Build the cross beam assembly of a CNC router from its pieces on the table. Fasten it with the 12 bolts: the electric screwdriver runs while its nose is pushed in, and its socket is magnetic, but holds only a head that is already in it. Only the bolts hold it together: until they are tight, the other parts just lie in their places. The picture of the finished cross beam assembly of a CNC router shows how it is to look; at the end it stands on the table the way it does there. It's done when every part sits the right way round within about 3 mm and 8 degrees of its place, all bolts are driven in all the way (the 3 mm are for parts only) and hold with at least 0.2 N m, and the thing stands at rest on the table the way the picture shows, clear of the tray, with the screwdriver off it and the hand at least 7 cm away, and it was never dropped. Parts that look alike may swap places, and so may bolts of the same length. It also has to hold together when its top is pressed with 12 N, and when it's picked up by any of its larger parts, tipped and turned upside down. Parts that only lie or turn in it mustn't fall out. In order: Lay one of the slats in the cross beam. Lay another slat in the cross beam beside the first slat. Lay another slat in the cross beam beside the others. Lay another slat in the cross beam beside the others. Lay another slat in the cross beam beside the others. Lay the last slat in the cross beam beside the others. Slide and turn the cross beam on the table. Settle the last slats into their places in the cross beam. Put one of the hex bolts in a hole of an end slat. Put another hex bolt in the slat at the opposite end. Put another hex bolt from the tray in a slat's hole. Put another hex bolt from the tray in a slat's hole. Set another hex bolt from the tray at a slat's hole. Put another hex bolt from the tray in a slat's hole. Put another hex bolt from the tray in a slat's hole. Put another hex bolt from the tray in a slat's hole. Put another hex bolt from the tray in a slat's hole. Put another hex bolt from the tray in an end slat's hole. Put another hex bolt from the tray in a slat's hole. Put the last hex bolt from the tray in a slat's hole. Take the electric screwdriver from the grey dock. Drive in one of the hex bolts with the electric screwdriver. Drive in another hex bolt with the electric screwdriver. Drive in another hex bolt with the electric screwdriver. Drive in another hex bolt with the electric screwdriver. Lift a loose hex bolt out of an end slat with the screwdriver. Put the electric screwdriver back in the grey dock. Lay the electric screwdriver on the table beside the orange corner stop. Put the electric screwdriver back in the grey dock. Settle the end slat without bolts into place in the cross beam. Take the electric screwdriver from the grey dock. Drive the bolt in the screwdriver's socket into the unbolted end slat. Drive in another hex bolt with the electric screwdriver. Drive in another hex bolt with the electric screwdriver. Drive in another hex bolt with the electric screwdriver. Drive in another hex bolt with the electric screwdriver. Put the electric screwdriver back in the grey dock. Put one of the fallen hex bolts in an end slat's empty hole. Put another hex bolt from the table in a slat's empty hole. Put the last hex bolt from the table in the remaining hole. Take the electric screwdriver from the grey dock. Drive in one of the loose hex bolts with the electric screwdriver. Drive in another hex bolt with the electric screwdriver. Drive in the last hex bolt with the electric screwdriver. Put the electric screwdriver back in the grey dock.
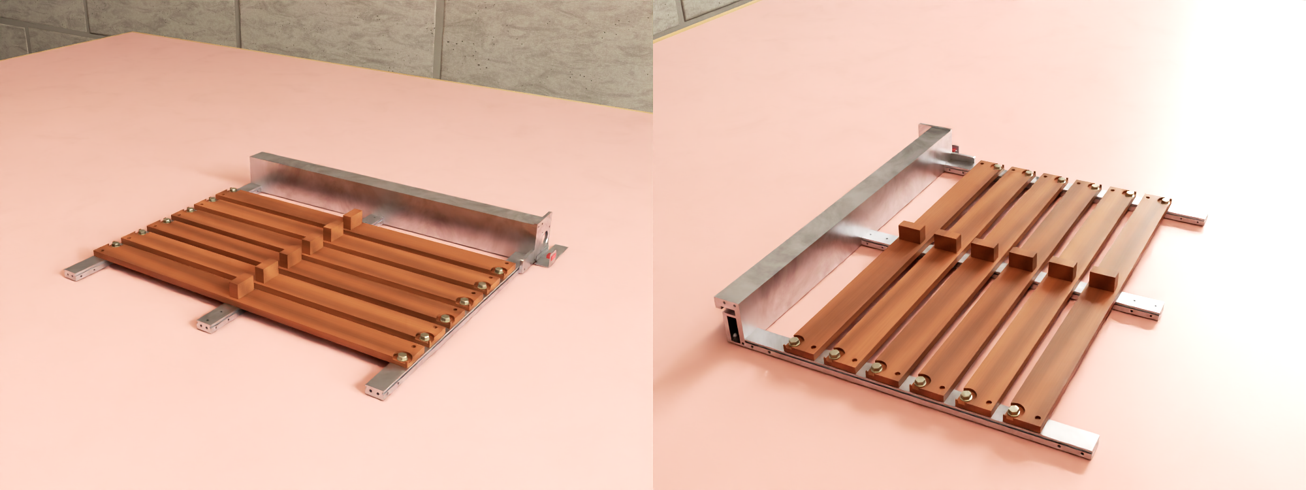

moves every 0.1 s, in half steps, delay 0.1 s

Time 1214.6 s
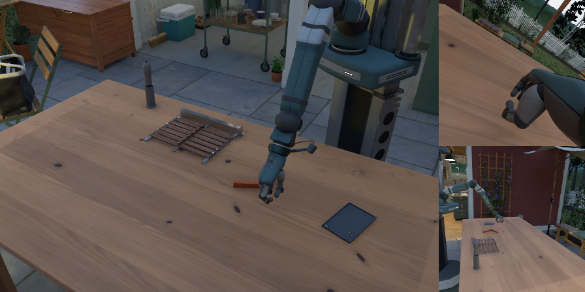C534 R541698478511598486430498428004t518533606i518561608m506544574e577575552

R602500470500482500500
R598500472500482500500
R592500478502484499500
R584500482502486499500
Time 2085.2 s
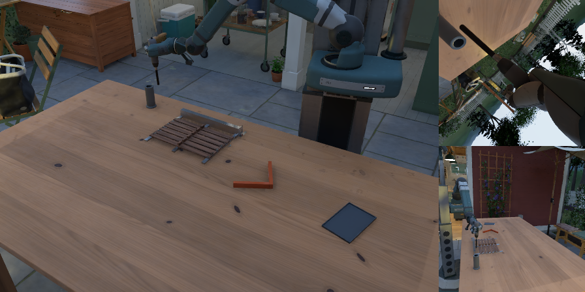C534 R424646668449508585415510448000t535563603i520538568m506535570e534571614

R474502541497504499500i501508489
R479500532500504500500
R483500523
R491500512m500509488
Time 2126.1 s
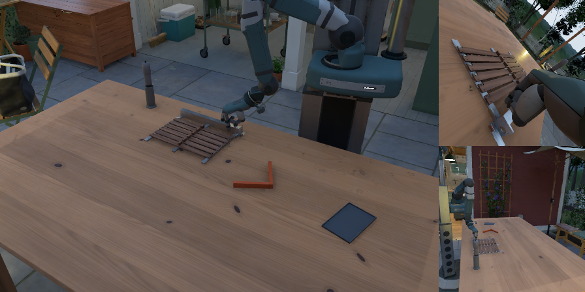C534 R509707598485599503403485517000t521544580i518548625m506544574e529573599

hold
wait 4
R502500504500502500500
R506500511500504500500
R506500515500506500500
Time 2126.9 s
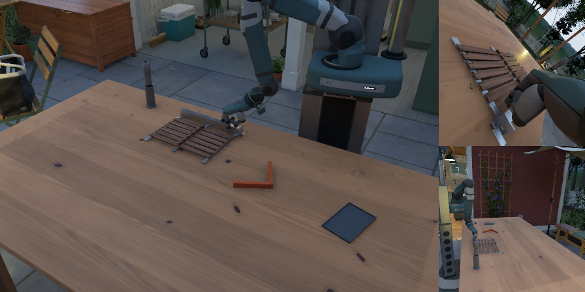C534 R509708599485599503403485518000t521544580i518548625m506544574e529573599

R506502520500506500500
R505502522500506500500
R503500523500506500500
R503500526500506500500i499501500
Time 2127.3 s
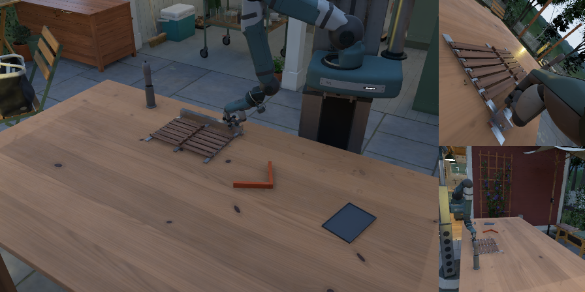C534 R511708603485599503404485522000t521544580i518547624m506544574e529574602

R503500526500508500500
R502500524500506500500
R502500524500506500500
R503500526500506500500
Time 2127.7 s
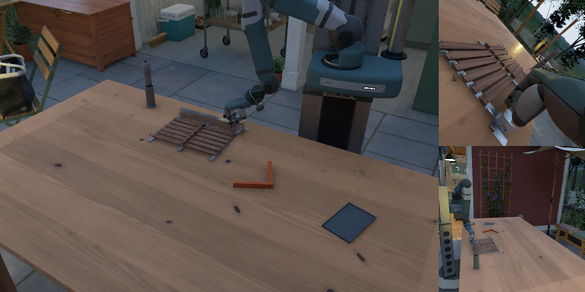C534 R511708608486599504405485527000t521544580i518545624m506544574e530574606

R501500527500506500500
R501500527500506500500
R500502525500506500500
R500502525500506500500
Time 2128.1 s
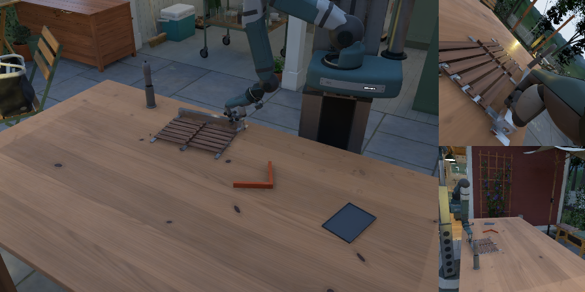C534 R511708613486599504406485531000t521544580i518545623m506544574e531573610

R500500525500506500500
R500500525500506500500i499505502
R497500524500506500500
R497498524500506500500
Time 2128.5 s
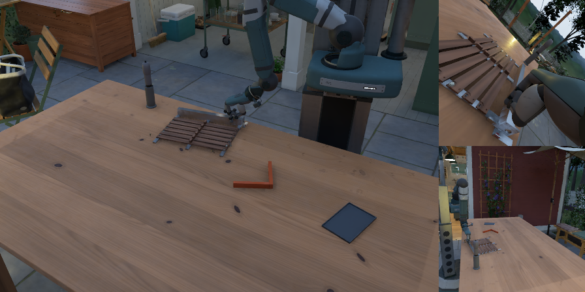C534 R511708618486599505408485536000t521544580i518545623m506544574e533573614

R497498524501506502500i499506502
R497498524501506502500
R497498524500504500500i499506502
R495500525502504499500
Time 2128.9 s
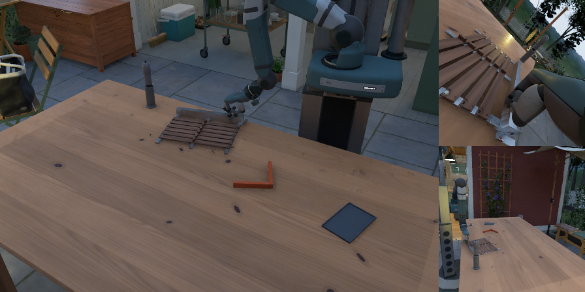C534 R511708622486599506410485540000t521544580i517548625m506544574e534573616

R495500525500504500500i499504501
R497500520500506500500
R498500517
R499498510i499503501
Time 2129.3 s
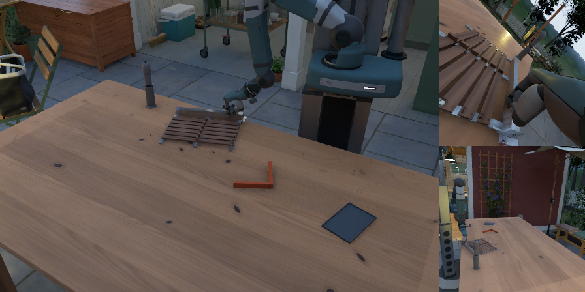C534 R510708627486599506411485543000t521544580i517549625m506544574e535573619

R499494498i499503501
R498482492500498500500
R498468492i500499500
R502454495i500497499
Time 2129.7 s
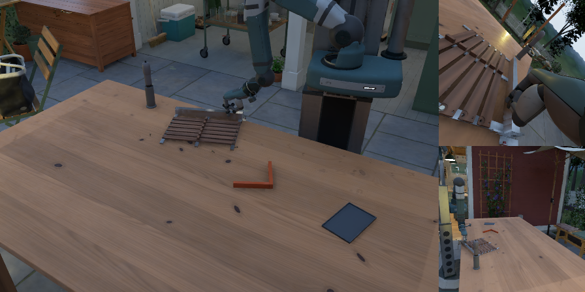C534 R509705627486599506411485543000t521544580i517551626m506544574e537569618

R502440495500498500500
R490440478500494500500
R475450457500486500500i500499500
R463468436500480500500
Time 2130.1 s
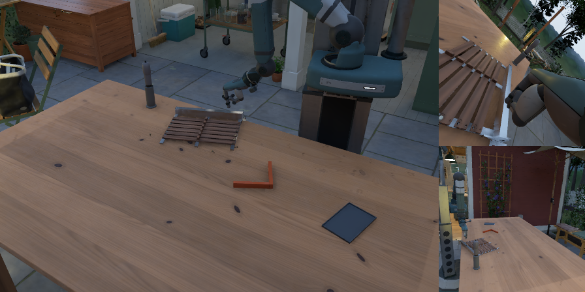C534 R509695625486599506410485541000t521544580i517548625m506544574e542559614

R460488422500476500500
R461498419499476498500
R466498425500480500500
R475498432498482501500
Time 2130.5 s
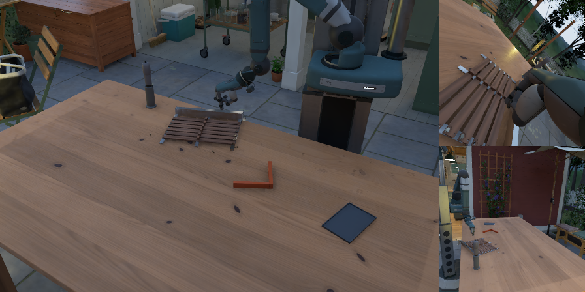C534 R501691610486599504404485525000t521544580i517547624m506544574e541555603

R481500440498484501500
R485500451500488500500
R488500461500490500500
R493498474
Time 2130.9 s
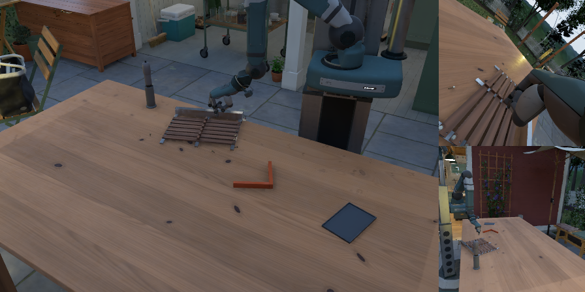C534 R496690597485599502402485514000t521544580i517547624m506544574e539555595

hold
R500500496500500500500
hold
R499500498500500500500
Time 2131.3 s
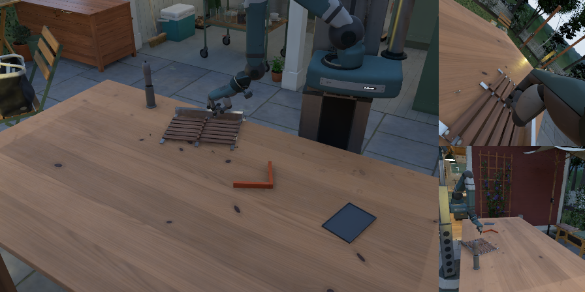C534 R496690594485599502402485511000t521544580i517547624m506544574e539555593

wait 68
R500498500
R500480500
R496460497
R479450482500496500500
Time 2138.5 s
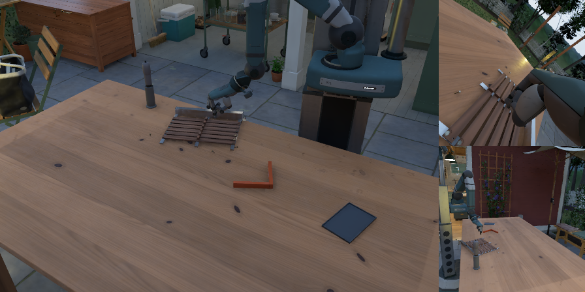C534 R495689594485599502402485511000t521544580i517547624m506544574e540553593

R459450463500490500500
R441466445500486500500
R433486431500482500500
R431498423500482500500
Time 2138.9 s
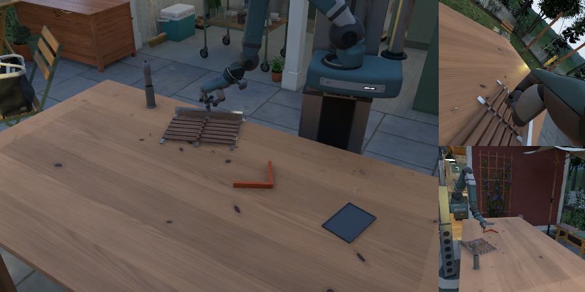C534 R487679587485599500401485505000t521544580i517547624m506544574e546546588

R437506420500482500500
R449522427500484500500
R463540440498488501500
R477552462
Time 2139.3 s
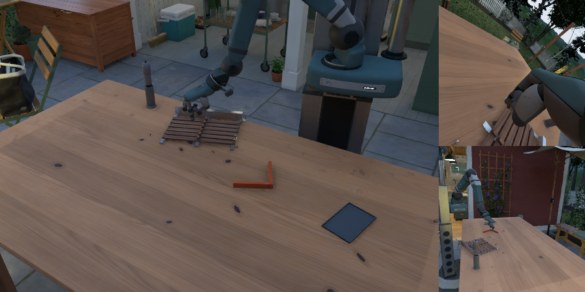C534 R474681571486599499401486492000t521544580i517547624m506544574e542551580

R491552484
R500534496
hold
R502502499
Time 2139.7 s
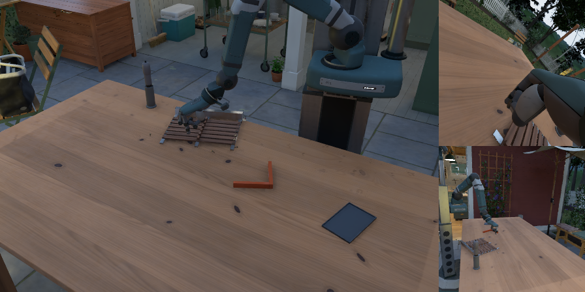C534 R471691567485599498402485489000t521544580i517547624m506544574e535559578

hold
hold
B498500500
B490500500
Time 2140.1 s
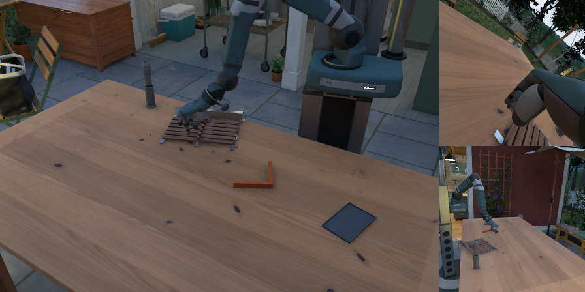C534 R471691566485599498402485489000t521544580i517547624m506544574e535560577

B475500500
B460500500
B451500500
B449500500
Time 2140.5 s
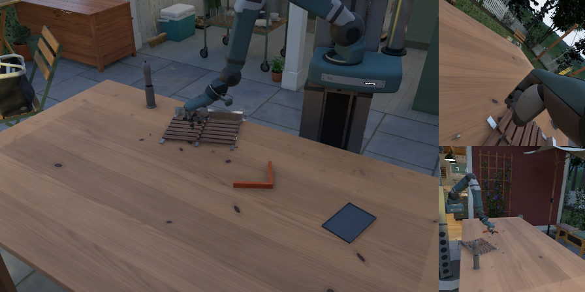C534 R475691578485599498402485489000t521544580i517547624m506544574e538560587

B455500500
B467500500
B483500500
R499502494502498499500 B495500503
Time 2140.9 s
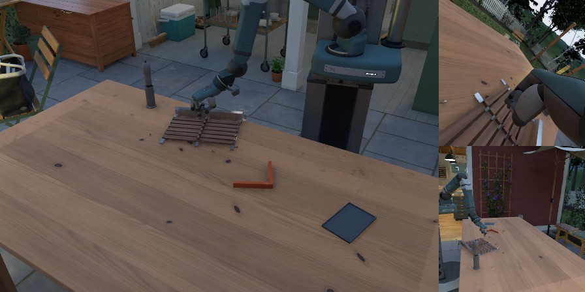C534 R481691595485599498402485489000t521544580i517547624m506544574e545560605

R501502486 B501500513
R506500474500494500500 B501500526
R511498462500492500500 B500500537
R515498456500490500500 B500500547
